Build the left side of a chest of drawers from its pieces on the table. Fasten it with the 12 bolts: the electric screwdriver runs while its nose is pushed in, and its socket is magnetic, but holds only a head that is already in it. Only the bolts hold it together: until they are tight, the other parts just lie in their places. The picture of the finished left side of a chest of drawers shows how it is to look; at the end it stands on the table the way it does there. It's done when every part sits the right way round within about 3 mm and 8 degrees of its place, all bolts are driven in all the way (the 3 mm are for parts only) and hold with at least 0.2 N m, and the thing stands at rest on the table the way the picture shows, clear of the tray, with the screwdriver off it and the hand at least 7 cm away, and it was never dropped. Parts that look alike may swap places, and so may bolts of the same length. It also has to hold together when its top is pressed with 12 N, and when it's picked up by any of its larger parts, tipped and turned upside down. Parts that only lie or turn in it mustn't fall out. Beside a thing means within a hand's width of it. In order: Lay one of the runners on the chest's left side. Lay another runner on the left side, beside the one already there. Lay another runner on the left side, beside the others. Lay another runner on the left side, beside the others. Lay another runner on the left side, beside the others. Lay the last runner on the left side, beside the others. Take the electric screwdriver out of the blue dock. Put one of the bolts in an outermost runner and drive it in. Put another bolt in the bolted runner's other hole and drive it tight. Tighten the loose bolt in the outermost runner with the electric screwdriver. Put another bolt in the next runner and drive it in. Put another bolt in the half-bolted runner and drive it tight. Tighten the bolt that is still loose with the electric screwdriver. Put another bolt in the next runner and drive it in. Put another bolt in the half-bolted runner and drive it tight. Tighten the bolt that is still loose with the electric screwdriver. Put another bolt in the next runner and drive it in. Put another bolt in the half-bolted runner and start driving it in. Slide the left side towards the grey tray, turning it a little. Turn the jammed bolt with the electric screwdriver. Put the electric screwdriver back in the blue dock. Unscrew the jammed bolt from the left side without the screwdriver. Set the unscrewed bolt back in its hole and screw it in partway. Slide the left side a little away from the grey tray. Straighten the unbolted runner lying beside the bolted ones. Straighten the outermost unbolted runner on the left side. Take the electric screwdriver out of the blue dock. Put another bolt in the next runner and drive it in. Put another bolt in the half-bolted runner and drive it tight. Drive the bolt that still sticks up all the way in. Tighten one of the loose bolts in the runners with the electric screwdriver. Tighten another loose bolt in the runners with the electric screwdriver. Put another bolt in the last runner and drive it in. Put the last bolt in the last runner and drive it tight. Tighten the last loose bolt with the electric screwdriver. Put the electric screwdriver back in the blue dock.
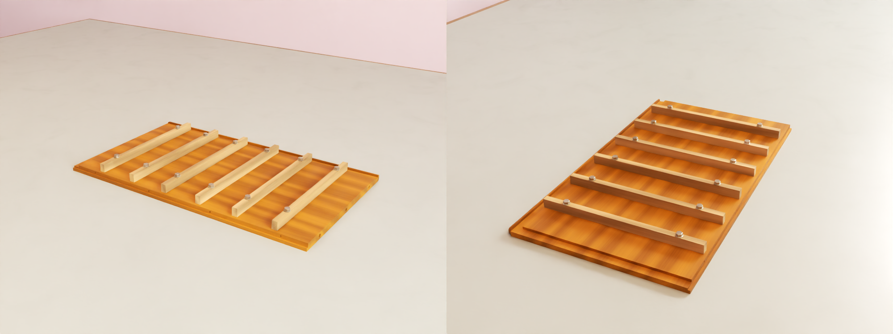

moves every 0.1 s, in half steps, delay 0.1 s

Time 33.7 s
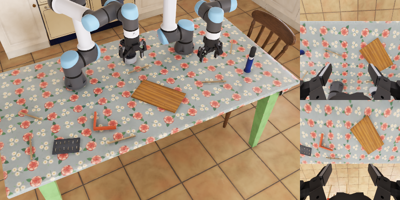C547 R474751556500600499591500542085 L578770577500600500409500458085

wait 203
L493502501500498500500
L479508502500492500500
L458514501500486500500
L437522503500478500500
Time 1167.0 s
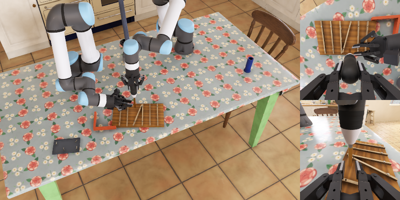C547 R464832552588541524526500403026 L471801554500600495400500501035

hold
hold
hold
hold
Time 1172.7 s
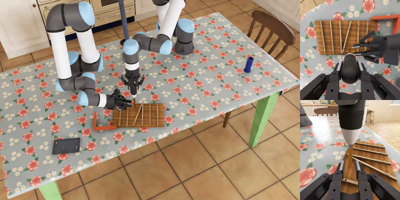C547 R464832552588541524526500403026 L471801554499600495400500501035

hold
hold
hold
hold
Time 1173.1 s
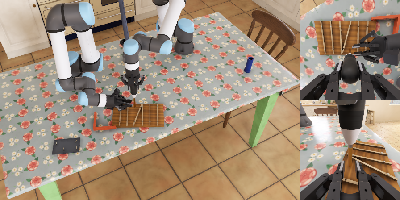C547 R464832552588541524526500403026 L471801554499600495400500501035

hold
hold
hold
hold
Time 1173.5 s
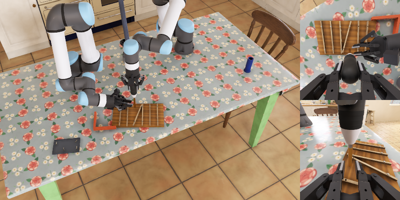C547 R464832552588541524526500403026 L471801554499600495400500501035

hold
hold
hold
hold
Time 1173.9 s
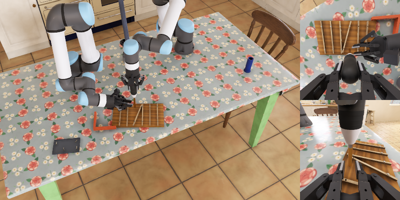C547 R464832552588541524526500403026 L471801554499600495400500501035

hold
hold
hold
hold
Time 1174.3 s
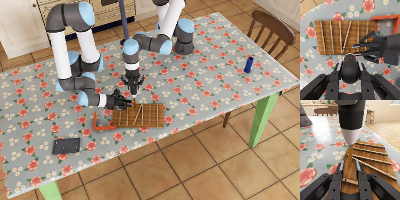C547 R464832552588541524526500403026 L471801554499600495400500501035

hold
hold
hold
hold
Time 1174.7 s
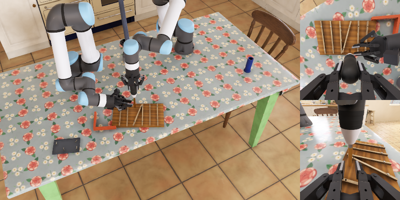C547 R464832552588541524526500403026 L471801554499600495400500501035

hold
hold
hold
L497500501
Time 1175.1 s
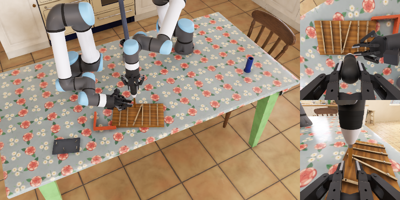C547 R464832552588541524526500403026 L471801554499600495400500501035

L499500502500508500500
L500500500500522500500
L502500501500530500500
L499500502500532500500
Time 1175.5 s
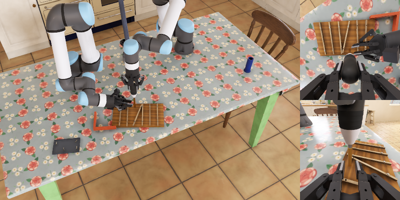C547 R464832552588541524526500403026 L471801554499600495400499509035

L497500501500532500500
L498500499500532500500
L498500499502532501500
L499500497500530500500
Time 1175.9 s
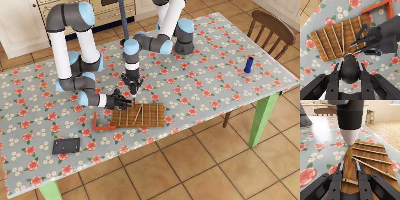C547 R464832552588541524526500403026 L471801554498600495406500533035

L501500498499530502500
L503500499499530502500
L503500499500502500500
L500500500500464500500
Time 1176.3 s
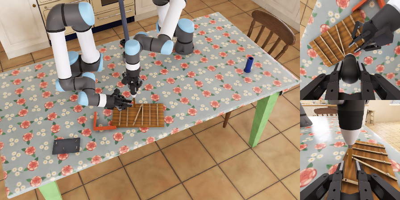C547 R464832552588541524526500403026 L471801554496600496416499554035

L499500502500442500500
L499500502501436498500
L500500500501436498500
L500500500500436500500
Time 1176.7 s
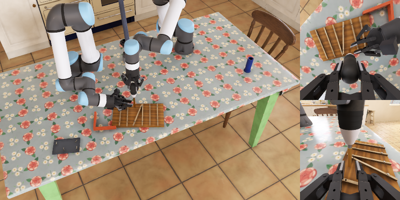C547 R464832552588541524526500403026 L471801554498600495402499520035

L500500500500436500500
L500500500500436500500
L500500500500438500500
L500500500500438500500
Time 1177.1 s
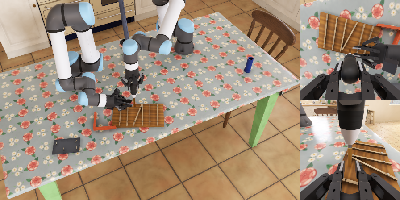C547 R464832552588541524526500403026 L471801554501600495404500471035

hold
L500500500500506500500
L500500500500528500500
L500500500500532500500
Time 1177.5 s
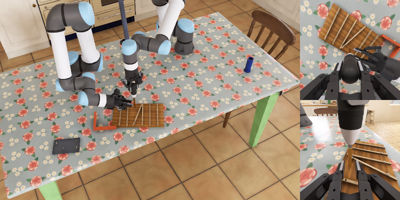C547 R464832552588541524526500403026 L471801554502600496413500450035

L500500500500532500500
L500500500500532500500
L500500500500532500500
L500500500500532500500
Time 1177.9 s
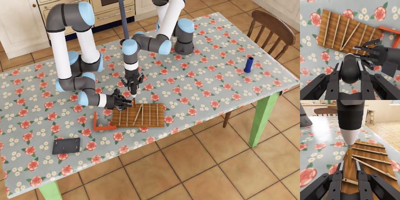C547 R464832552588541524526500403026 L471801554501600495404500473035

L500500500500530500500
L500500500500530500500
L500500500500522500500
hold
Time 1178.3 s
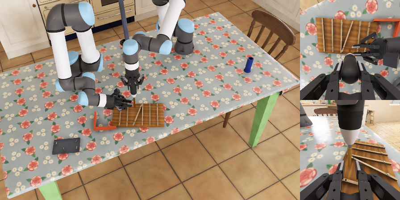C547 R464832552588541524526500403026 L471801554500600496400499496035

hold
hold
hold
hold
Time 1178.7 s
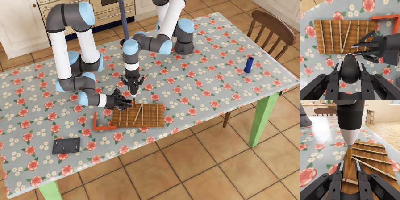C547 R464832552588541524526500403026 L471801554499600496400499500035

hold
hold
hold
hold
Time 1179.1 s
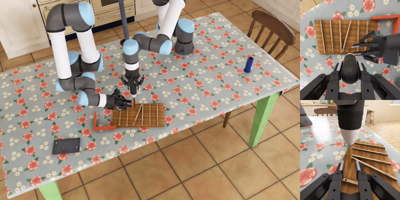C547 R464832552588541524526500403026 L471801554499600496400499500035

hold
hold
hold
hold
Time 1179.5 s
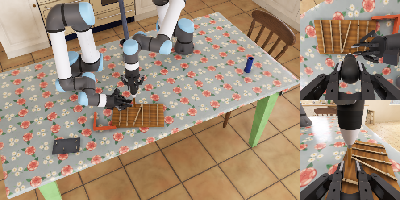C547 R464832552588541524526500403026 L471801554499600496400499500035

hold
hold
hold
hold
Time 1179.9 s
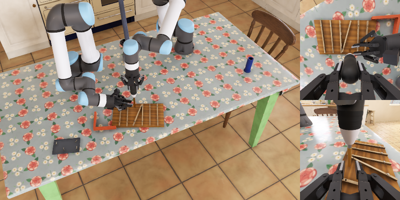C547 R464832552588541524526500403026 L471801554499600496400499500035

hold
hold
hold
hold
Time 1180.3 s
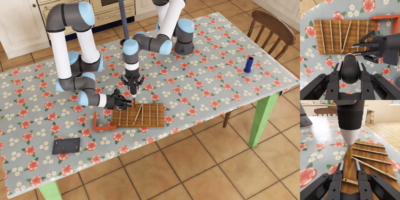C547 R464832552588541524526500403026 L471801554499600496400499500035

hold
hold
hold
hold
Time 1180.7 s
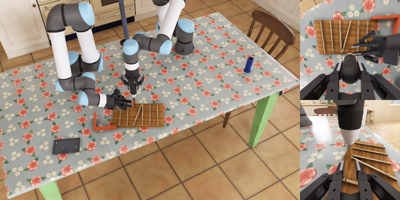C547 R464832552588541524526500403026 L471801554499600496400499500035

hold
hold
hold
hold
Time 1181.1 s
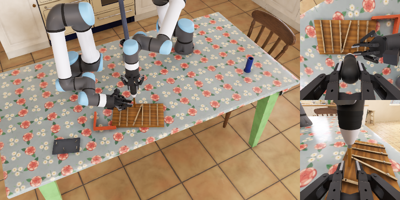C547 R464832552588541524526500403026 L471801554499600496400499500035

hold
hold
hold
hold
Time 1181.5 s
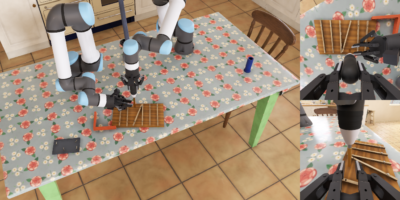C547 R464832552588541524526500403026 L471801554499600496400499500035

hold
hold
hold
hold
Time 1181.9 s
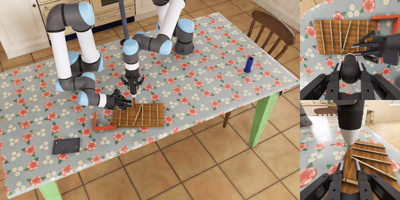C547 R464832552588541524526500403026 L471801554499600496400499500035

hold
hold
hold
hold
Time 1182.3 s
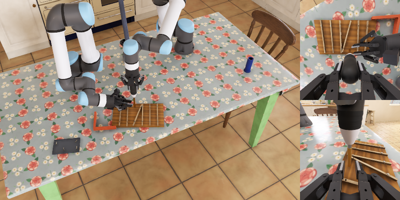C547 R464832552588541524526500403026 L471801554499600496400499500035

hold
hold
hold
hold
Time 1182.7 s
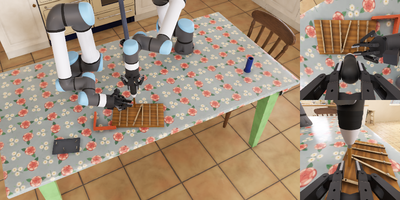C547 R464832552588541524526500403026 L471801554499600496400499500035

hold
hold
hold
hold
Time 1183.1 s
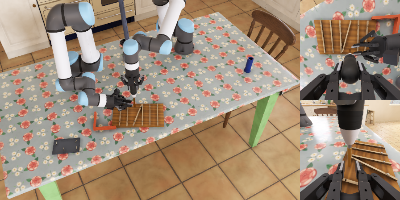C547 R464832552588541524526500403026 L471801554499600496400499500035

hold
hold
hold
hold
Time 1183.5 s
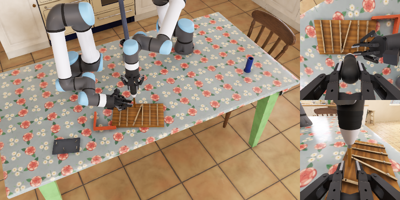C547 R464832552588541524526500403026 L471801554499600496400499500035

hold
hold
hold
hold
